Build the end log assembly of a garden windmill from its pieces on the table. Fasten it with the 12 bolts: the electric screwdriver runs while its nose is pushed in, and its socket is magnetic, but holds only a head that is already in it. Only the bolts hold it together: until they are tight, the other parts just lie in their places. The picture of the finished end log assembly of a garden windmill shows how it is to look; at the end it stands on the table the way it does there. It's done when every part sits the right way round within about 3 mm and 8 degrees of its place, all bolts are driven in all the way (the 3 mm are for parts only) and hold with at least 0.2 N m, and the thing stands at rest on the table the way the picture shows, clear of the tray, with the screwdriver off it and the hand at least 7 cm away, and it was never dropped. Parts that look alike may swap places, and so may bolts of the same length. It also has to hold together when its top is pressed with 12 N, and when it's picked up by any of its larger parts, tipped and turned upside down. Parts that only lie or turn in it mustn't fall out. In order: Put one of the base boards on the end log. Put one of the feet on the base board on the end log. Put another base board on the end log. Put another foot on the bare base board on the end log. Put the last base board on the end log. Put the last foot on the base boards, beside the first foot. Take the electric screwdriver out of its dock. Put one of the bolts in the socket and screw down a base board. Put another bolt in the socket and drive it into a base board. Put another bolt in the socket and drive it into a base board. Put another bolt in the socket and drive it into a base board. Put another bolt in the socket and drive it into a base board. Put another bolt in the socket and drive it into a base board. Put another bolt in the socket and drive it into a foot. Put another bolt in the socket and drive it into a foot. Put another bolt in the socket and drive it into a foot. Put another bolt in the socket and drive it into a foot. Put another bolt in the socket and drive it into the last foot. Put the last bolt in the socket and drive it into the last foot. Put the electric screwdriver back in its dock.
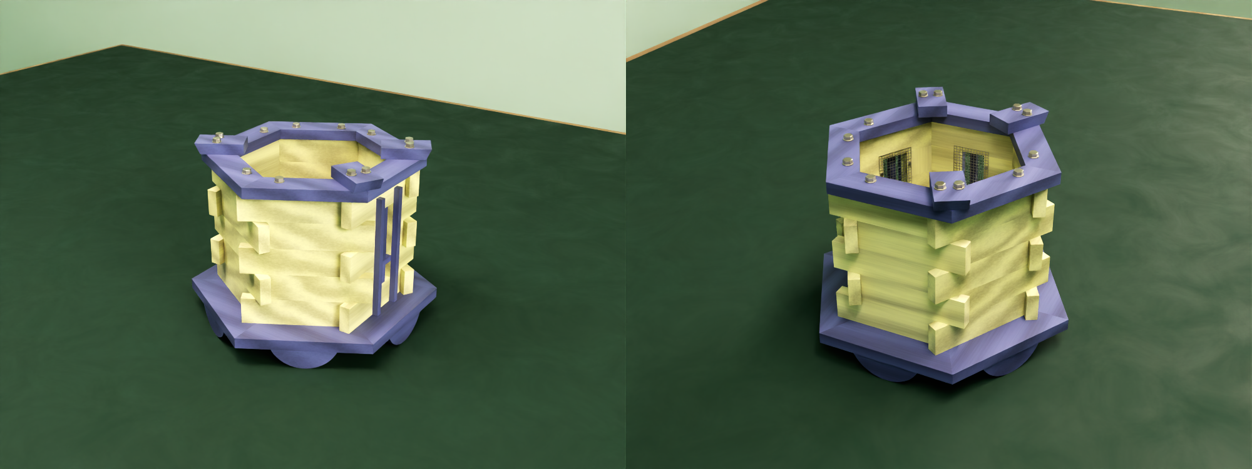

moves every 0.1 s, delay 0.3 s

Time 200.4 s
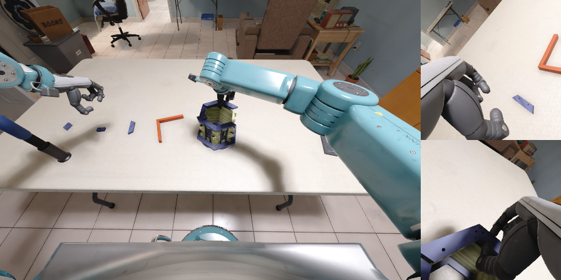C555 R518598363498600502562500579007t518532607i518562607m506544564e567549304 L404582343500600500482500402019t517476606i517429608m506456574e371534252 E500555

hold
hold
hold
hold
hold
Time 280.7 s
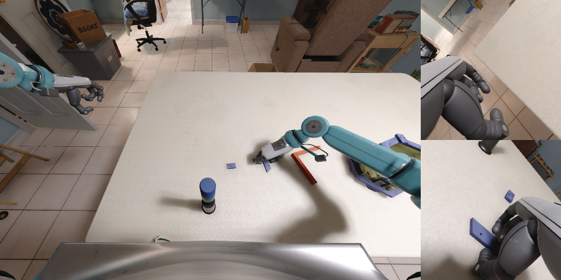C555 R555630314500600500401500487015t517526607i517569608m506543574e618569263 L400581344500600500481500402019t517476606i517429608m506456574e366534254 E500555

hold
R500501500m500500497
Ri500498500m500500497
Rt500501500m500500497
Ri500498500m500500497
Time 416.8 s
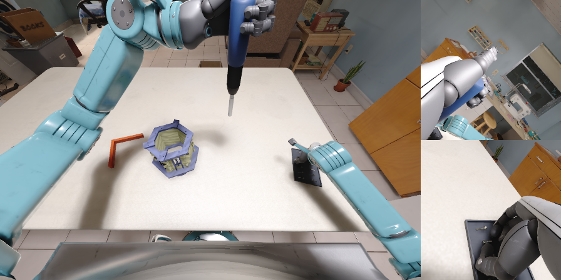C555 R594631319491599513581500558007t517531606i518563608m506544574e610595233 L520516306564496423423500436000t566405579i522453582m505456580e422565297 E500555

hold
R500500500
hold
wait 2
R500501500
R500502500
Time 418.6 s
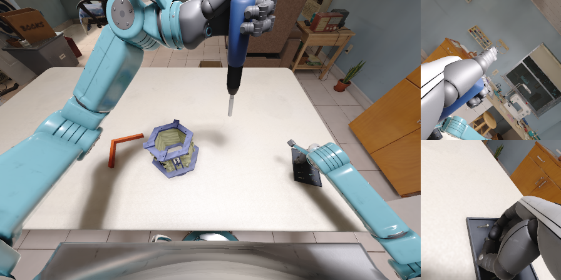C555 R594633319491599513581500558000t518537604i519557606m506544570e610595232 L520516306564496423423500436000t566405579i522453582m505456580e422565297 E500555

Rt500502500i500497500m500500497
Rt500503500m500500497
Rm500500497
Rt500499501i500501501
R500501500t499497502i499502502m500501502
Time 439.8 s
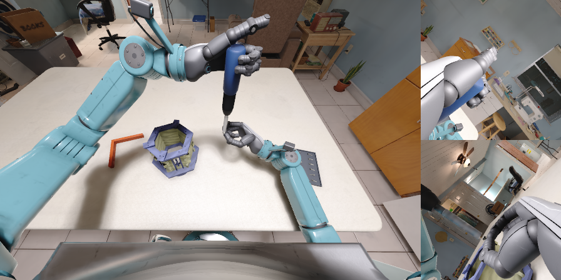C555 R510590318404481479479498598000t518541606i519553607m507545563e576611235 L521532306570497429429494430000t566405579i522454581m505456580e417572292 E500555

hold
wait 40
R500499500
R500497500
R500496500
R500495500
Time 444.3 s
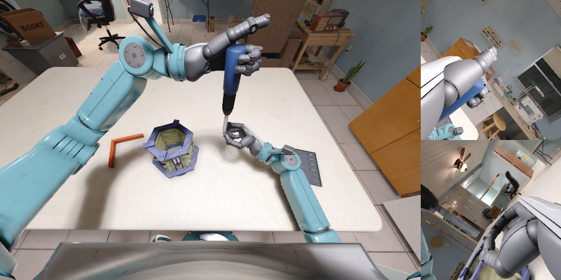C555 R510591318403481483483498599000t518541606i519553607m507545563e577611233 L521531306570497429429494430000t566405579i522454581m505456580e417572292 E500555

R500496500
R500497500
R500498500
hold
R500498500
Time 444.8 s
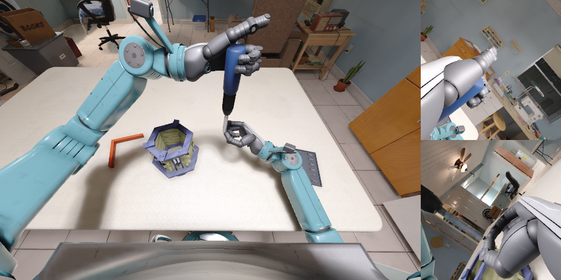C555 R510588318403481483483498599000t518541606i519553607m507545563e578611233 L521531306570497429429494430000t566405579i522454581m505456580e417572292 E500555

R500498499
hold
R500499499i501496498
hold
R501499500
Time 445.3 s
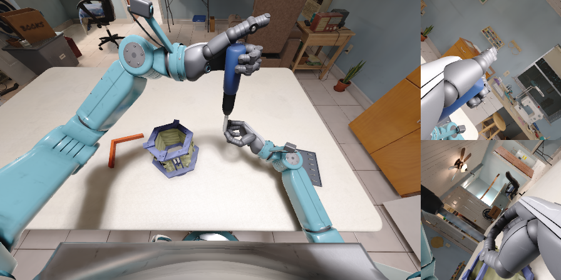C555 R510588318403481483483498599000t518541606i519553608m507545563e578611233 L521531306570497429429494430000t566405579i522454581m505456580e417572292 E500555

R501498500
R500497500
hold
hold
R500500499
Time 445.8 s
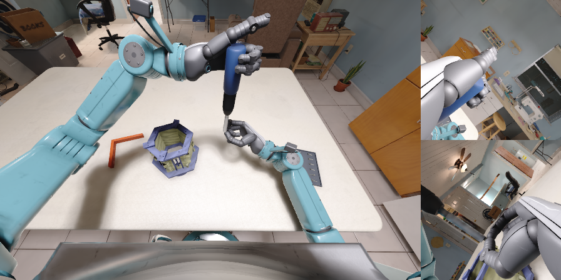C555 R511588318403481483483498599000t518541606i519553608m507545563e579611233 L521531306570497429429494430000t566405579i522454581m505456580e417572292 E500555

R500502499
R500503500
hold
hold
hold
L500499500
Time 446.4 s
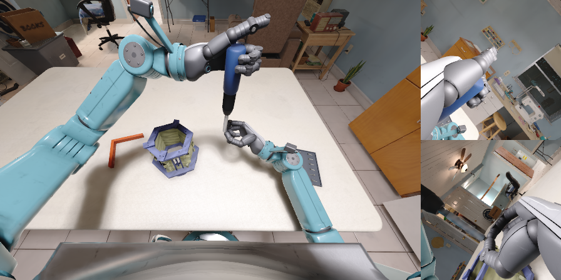C555 R510588318403481483483498599000t518541606i519553608m507545563e578611233 L521532306570497429429494430000t566405579i522454581m505456580e417572292 E500555

hold
R499501500500498500500
R499503500500495500500
R499504501500493500500
R499504501500493500500
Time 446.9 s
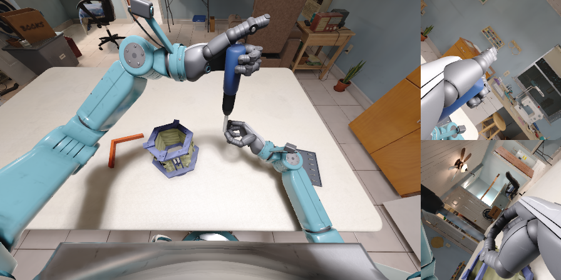C555 R510588318403481482482498598000t518541606i519553608m507545563e578611234 L521531306570497429429494430000t566405579i522454581m505456580e417572292 E500555

R499504500500493500500
R500502500500495500500
R500501501500497500500
hold
hold
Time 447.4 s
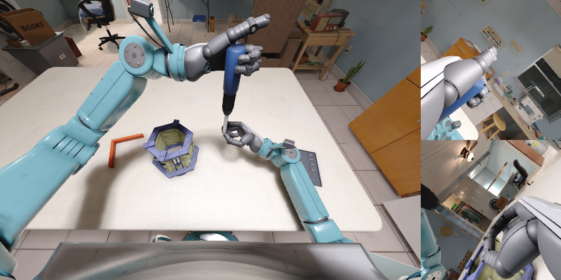C555 R510590318406481471471498596000t518541606i519553608m507545563e579610239 L521531306570497429429494430000t566405579i522454581m505456580e417572292 E500555

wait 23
R500499499
R501497499
R501495499
R501495499
R500496500
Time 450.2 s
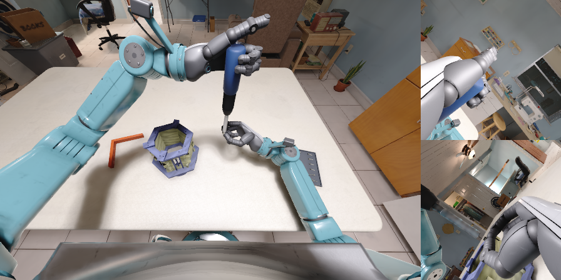C555 R510590318407481470470498595000t518541606i519553608m507545563e579610239 L521531306570497429429494430000t566405579i522454581m505456580e417572292 E500555

R500497500
hold
R500499500
Rt501504498
R499499500
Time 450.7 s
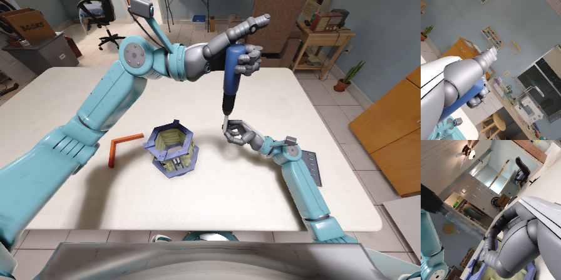C555 R510588318406481470470498595000t518541606i519553608m507545563e580610240 L521531306570497429429494430000t566405579i522454581m505456580e417572292 E500555

R499499499
R500499498
R501499499
hold
R501498501
R500498501
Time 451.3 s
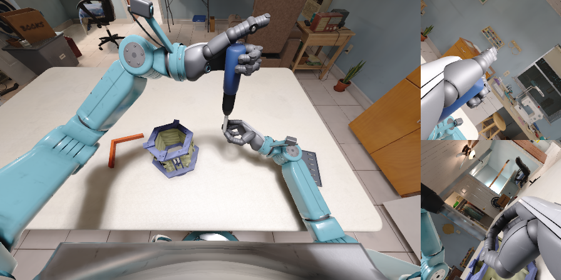C555 R510588317406481470470498595000t518541606i519553608m507545563e580610239 L521531306570497429429494430000t566405579i522454581m505456580e417572292 E500555

hold
hold
R499500500
R500502499
R500502499i500497498
hold
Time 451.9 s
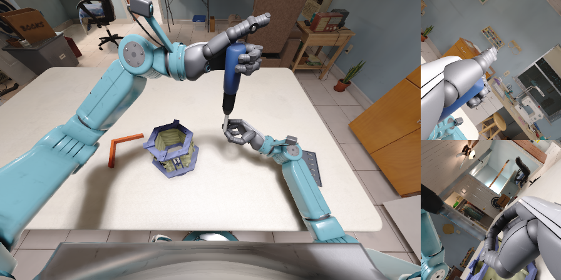C555 R510588318407481470470498595000t518541606i519553608m507545563e580610240 L521531306570497429429494430000t566405579i522454581m505456580e417572292 E500555

hold
hold
hold
R500501500
R500501500500503500500
R500502499500506500500
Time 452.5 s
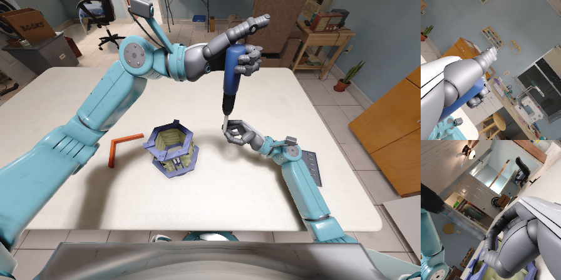C555 R510588317407481470470498595000t518541606i519553608m507545563e580610240 L521532306570497429429494430000t566405579i522454581m505456580e417572292 E500555

R500502499500508500500
R500503499500510500500
R500502499500511500500
R500502499500511500500
R500502499500509500500e497500485
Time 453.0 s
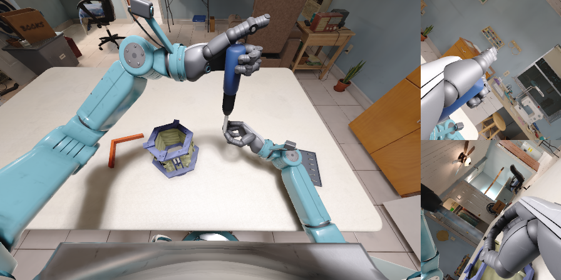C555 R510589318404481481481498598000t518541606i519553608m507545563e578611234 L521531306570497429429494430000t566405579i522454581m505456580e417572292 E500555

R500502499500507500500
R500501499500504500500e502500493
hold
hold
R500500500
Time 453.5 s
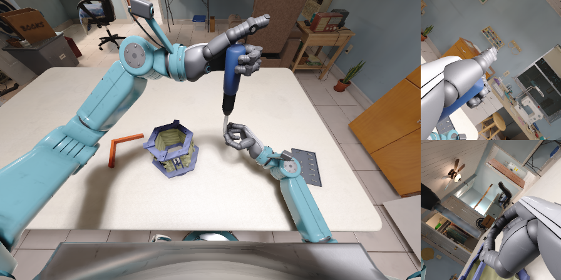C555 R510591316402481496496498600000t518541606i519553607m507545563e575612225 L520532304569497428428494431000t566405579i522454581m505456580e417573291 E500555

hold
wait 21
R500498500
R500497500
R500496500
R500496500
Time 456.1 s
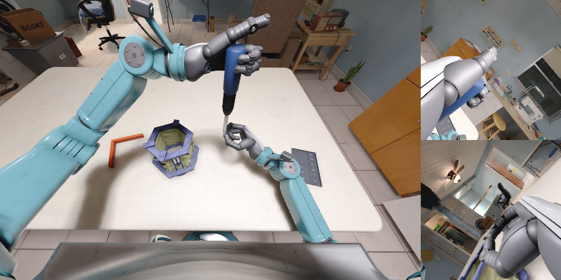C555 R510590318402481495495498600000t518541606i519553608m507545563e577611227 L521531306570497429429494430000t566405579i522454581m505456580e417572292 E500555

R500497500
R500498500
R500498500
hold
hold
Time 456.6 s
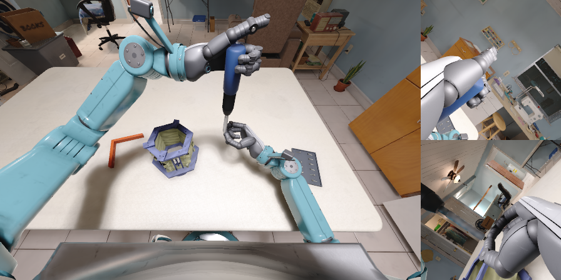C555 R510588318402481495495498600000t518541606i519553607m507545563e578611228 L521531306570497429429494430000t566405579i522454581m505456580e417572292 E500555

R499499499
hold
R500499499
R501499499
R501499500
R500498500
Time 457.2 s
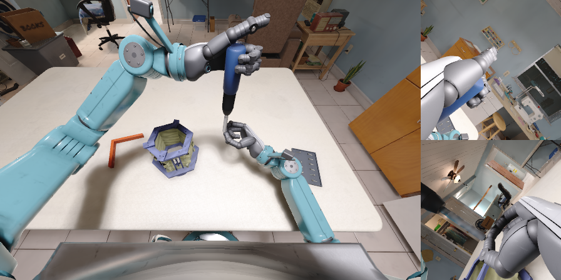C555 R510588318402481495495498600000t518541606i519553608m507545563e578611228 L521531306570497429429494430000t566405579i522454581m505456580e417572292 E500555

hold
R500498500
hold
R500500500
R500502500
R500502500
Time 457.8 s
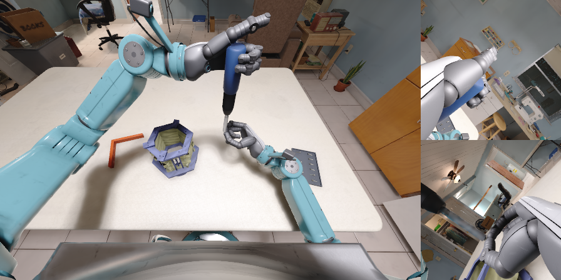C555 R510587318402481495495498600000t518541606i519553608m507545563e578611228 L521531306570497429429494430000t566405579i522454581m505456580e417572292 E500555

hold
R500501500
hold
hold
hold
hold
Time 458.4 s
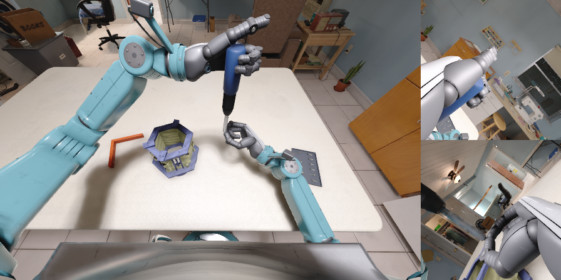C555 R510588318402481495495498600000t518541606i519553608m507545563e578611228 L521531306570497429429494430000t566405579i522454581m505456580e417572292 E500555

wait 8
R501502500 L499498500
R503504500500500499500 L498495500
R509506499501500496500 L492494500
R517506498501500492500 L484493500
R529505497502499486500 L473495500501501500500
R539502496503498481500 L463498500501503500500
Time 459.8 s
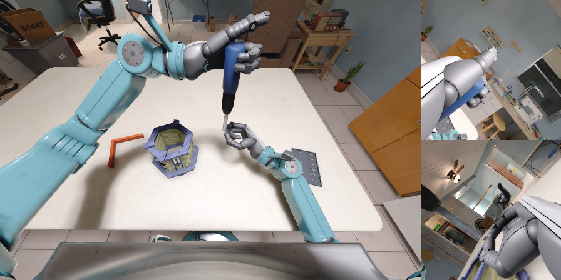C555 R511589318402482495495498600000t518541606i519553608m507545563e578611227 L520530306570497429428494430000t566405579i522454581m505456580e417572292 E500555

R547499495503497478500 L456501501500503501500
R551497495503497476500 L452502500500503501500
R552497495503498475500 L450503500501503500500e473501481
R552499496503498475500 L450504500501504500500
R550504495503497476500 L454504500501504501500
